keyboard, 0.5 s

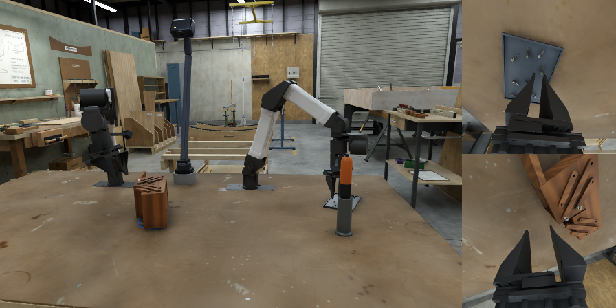R -366 269 1010, 21 97 -8, 96 -23 -17, 40. L 350 393 1069, 3 100 -2, -87 3 50, 16. Camera 419, -1 21 98, 100 3 0

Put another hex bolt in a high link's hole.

L> a2 f4 w1
